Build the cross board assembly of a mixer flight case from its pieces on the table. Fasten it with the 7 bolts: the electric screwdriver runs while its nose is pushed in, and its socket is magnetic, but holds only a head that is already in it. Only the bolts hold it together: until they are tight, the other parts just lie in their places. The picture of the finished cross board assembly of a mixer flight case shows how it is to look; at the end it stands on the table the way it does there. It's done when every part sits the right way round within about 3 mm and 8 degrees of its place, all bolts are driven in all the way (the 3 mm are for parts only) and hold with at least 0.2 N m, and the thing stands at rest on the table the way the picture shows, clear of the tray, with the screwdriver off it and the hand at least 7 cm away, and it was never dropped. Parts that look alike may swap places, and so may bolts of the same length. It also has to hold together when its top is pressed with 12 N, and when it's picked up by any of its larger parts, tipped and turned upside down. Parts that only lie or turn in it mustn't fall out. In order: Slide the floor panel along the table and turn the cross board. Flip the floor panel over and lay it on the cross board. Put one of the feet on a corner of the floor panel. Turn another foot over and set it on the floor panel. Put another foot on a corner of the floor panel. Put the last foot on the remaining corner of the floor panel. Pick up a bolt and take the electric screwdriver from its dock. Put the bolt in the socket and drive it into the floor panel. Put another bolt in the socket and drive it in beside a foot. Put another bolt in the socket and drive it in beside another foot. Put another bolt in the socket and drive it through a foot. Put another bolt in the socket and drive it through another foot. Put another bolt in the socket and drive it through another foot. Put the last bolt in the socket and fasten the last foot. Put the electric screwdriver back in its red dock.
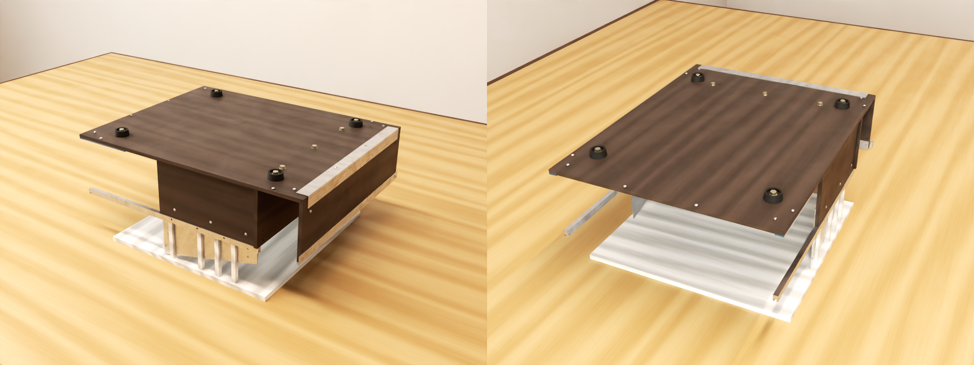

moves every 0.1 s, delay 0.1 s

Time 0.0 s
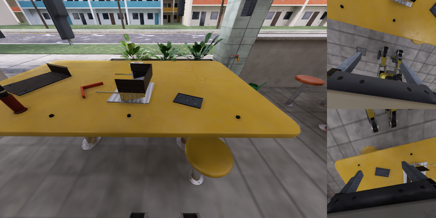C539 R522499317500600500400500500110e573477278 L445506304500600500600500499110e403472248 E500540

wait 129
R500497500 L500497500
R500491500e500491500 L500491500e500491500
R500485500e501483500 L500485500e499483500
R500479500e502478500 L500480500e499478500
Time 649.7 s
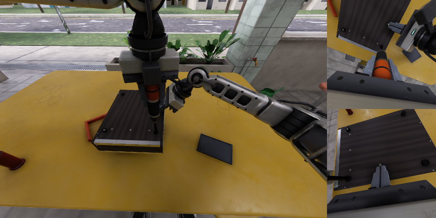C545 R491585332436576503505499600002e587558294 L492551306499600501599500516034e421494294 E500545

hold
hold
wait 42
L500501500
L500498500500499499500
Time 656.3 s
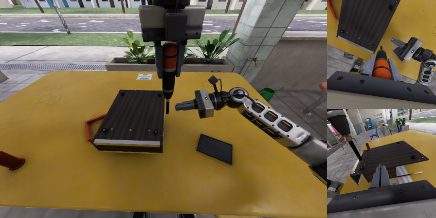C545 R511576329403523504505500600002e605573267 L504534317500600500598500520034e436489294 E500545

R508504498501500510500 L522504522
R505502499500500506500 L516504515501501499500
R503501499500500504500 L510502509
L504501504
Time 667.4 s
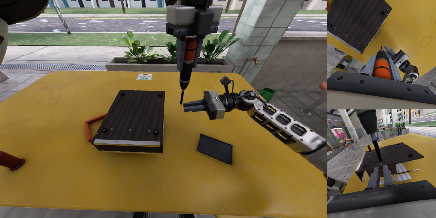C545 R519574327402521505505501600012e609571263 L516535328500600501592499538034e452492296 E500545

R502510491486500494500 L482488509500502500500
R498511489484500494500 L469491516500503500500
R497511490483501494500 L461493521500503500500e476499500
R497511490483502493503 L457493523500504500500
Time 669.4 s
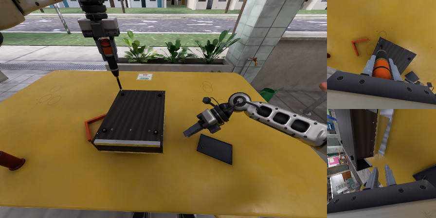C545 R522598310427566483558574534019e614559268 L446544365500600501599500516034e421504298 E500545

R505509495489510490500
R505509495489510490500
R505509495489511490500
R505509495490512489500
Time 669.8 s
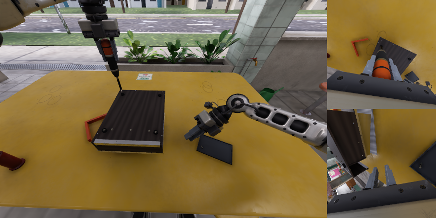C545 R524601308435573481572568512019e614558269 L446544365500600501599500517034e420504298 E500545

R506508496491512489500
R505507497491512490500
R506507498491512490500
R506506498492513490500
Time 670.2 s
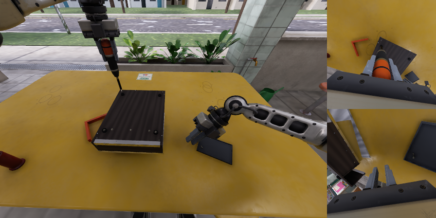C545 R526605307443580482582556489019e613556270 L446544365500600501599500517034e421504298 E500545

R506506498493513490500
R506507498493513490500
R506506499493514490500e499495505
R507506499493514490500
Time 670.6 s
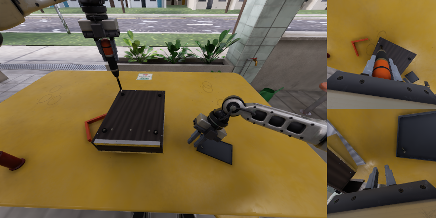C545 R529608306452586483585540467019e613556272 L446544365500600501599500517034e420504298 E500545

R508505500494514491500
R507505500495515491500 L500498500
R507504500496515491500
R507504500496515491500
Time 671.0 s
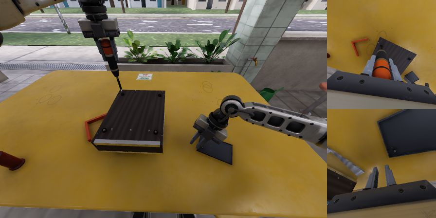C545 R532610306461591485580525446019e613554273 L446544365500600501599500516034e421504298 E500545

R507504500496516491500
R508504500496516491500
R508504500497516491500
R507503501498516492500
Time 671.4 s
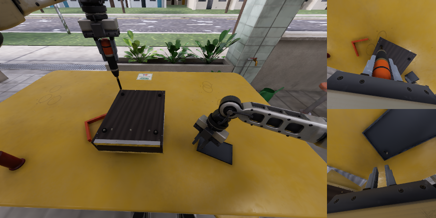C545 R535612306470595487567511427019e612554274 L446544365500600501599500516034e421504298 E500545

R506503501498516492500
R506502501498516492500
R507502501499516492500
R508501501499517492500
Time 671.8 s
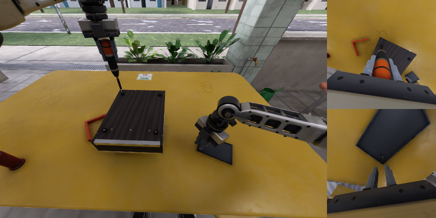C545 R538613306478597490551503414019e612554275 L446544365500600501599500516034e421504298 E500545

R508501501500517493500
R507501501500517493500
R507501501500517493500
R507500501501517493500
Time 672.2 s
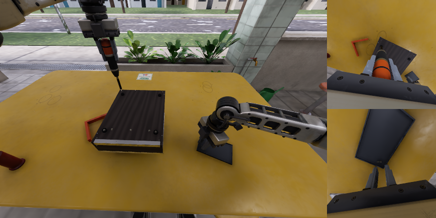C545 R542614307489599494524497403019e611554275 L446544365500600501599500517034e421504298 E500545

R508500502502516494500
R507500502502515495500
R506500502501513495500
R504500501501510496500e498498504
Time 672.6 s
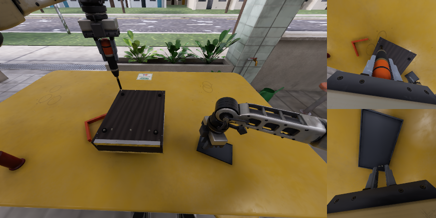C545 R545614308496600499501499400019e611554276 L446544365500600501599500517034e421504298 E500545

R503500501501508497500
hold
R500500500500502500500
R500500500
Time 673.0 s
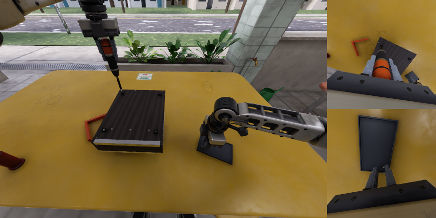C545 R546613308500600500491500400019e610554277 L446543365500600501599500516034e421504298 E500545

hold
hold
hold
hold
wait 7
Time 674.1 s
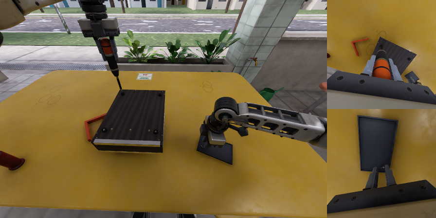C545 R546613308500600500490500400019e610554276 L446543365500600501599500516034e421504298 E500545

hold
hold
hold
hold
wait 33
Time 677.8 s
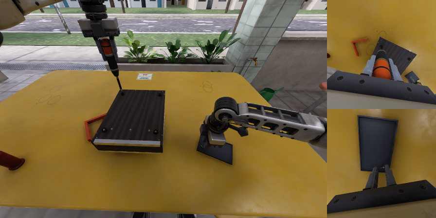C545 R546613308500600500490500400019e610554276 L446543365500600501599500517034e421504298 E500545

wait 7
L500500499
L500502499
L500503498
L501504497
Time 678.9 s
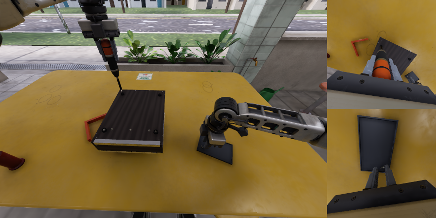C545 R546613308500600500490500400019e610554276 L446544365500600501599500517034e420504298 E500545

L501504497
L500504498
L500503499
L500502499
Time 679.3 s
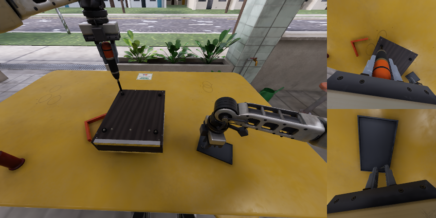C545 R546613308500600500490500400019e610554276 L446546364500600501599500517034e418505298 E500545

L500501500
L500501500
L501501500
L500499500
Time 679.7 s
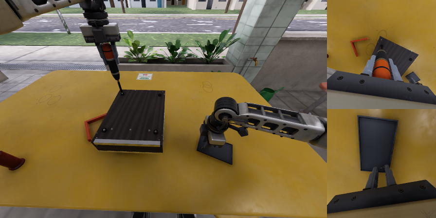C545 R546613308500600500490500400019e610554277 L446547364500600501599500517034e418505298 E500545

hold
hold
hold
hold
hold
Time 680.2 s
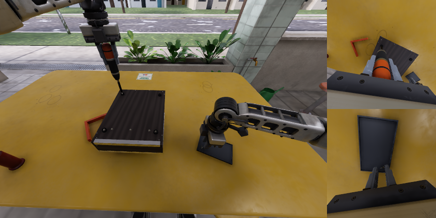C545 R546613308500600500490500400019e610554276 L446547364500600501599500517034e418505298 E500545

hold
R500501500500501500500
R499504500500503500500 L501499500
R498506501500504500500
R498508501500506500500
R499509501500506500500 L500499500
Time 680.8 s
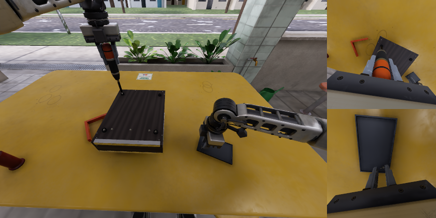C545 R545615308500600500487500401019e610554277 L446547364500600501599500517034e418505298 E500545

R499509500500504500500
R499508500500502500500
R500508500
R500507500
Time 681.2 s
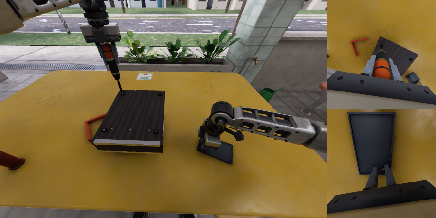C545 R545618309500600499481499402019e609556277 L446547364500600501599500516034e418505298 E500545

hold
hold
R500500499500500500497
hold
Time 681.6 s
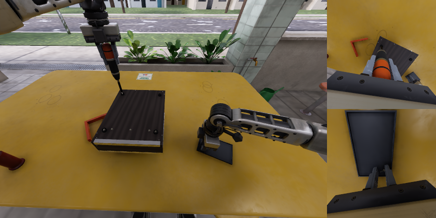C545 R545620309500600499480499402020e609557277 L446547364500600501599500517034e418505298 E500545

R500500500500500500497
R500500500500500500497
R500500500500500500497
hold
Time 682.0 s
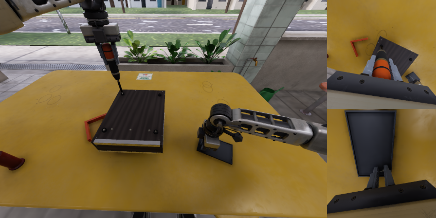C545 R545620309500600499480499402014e609557276 L446547364500600501599500517034e418505298 E500545

R500500500500500500497
R500500500500500500497
R500500500500500500497
R500500500500500500497
R500500500500500500497
R500500500500500500497
R500500500500500500497
R500500500500500500497
R500500500500500500497
R500500500500500500497
R500500500501500500497
R500500500501500500497
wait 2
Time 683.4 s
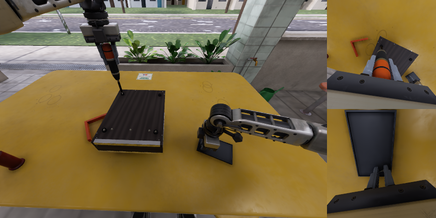C545 R545620309500600500480500402014e609557276 L446547364500600501599500517034e418505298 E500545

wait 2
R500499500
R501495500 L502499501
R501491501500498500500 L503500501
R503493502500494500500 L501500502
R504497501499490500500 L499500502
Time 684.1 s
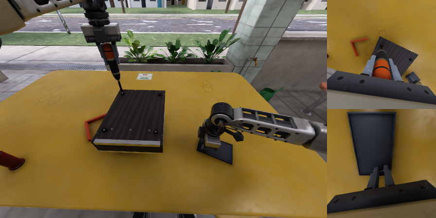C545 R545618309500600500481500402014e609556277 L446547364499600500599501517034e419505298 E500545

R505499501499487500500 L497500501
R506499501500485500500 L496500499
R507499501500483500500 L497500497
R506500501500483500500 L500500496
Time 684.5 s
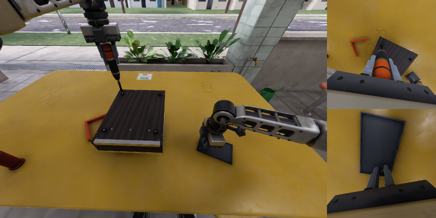C545 R547617309500600499500499400014e610555276 L446547364501600500599499516034e418506298 E500545

R506500501500484500500 L503500498
R506501501500486500500 L504500500
R505501501500489500500 L503500501
R504503501500491500500 L502500502
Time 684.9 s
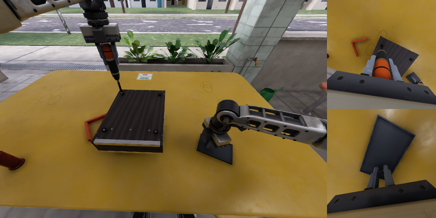C545 R550617310500600499524499403014e612553275 L446547363499600501599501517034e418505298 E500545

R502506500 L499500502
R501508500500498500514 L498499501
R500505500500499500507
L500498498
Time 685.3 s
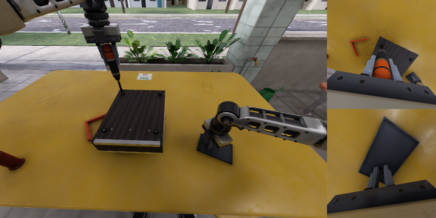C545 R551620310500600499532499405019e612554274 L446548364500600500599500516034e418506298 E500545

hold
hold
hold
L500498499
hold
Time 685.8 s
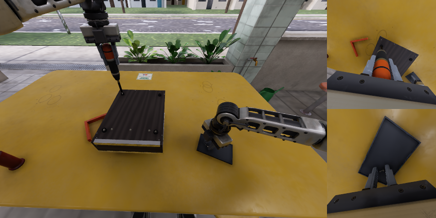C545 R551620310500600499532499405021e612554274 L446547363500600501599500517034e418505298 E500545

hold
hold
hold
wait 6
L500499500
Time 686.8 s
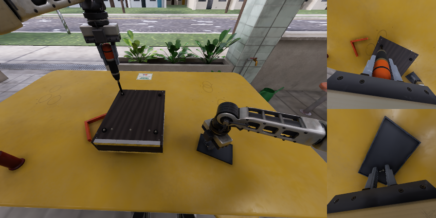C545 R551620310500600499532499405021e612554274 L446547363500600501599500517034e418505298 E500545

L500500500
L500501500
L500502500
L500502499
L500502499
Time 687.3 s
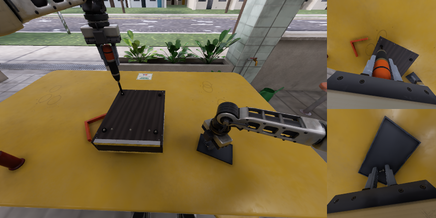C545 R551620310500600499532499405021e612554274 L446548363500600501599500516034e418506298 E500545

L500501500
L500501500
L500502500
L500499500
hold
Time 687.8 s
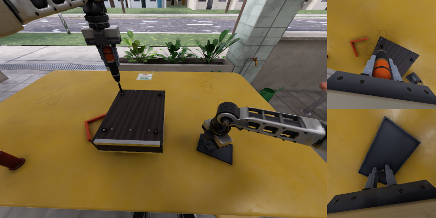C545 R551620310500600499532499405021e612554274 L446549363500600501599500516034e417506298 E500545

hold
hold
hold
hold
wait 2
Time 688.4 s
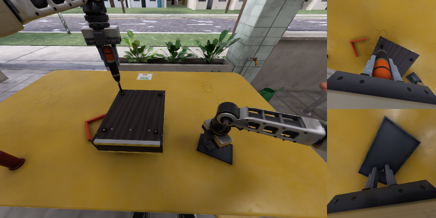C545 R551620310500600499532499405021e612554274 L446549363500600501599500516034e417506298 E500545

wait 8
R500497500
R500491499500499500500 L500501500
R500488499500497500503 L500502500
R500493500500493500500 L500504500
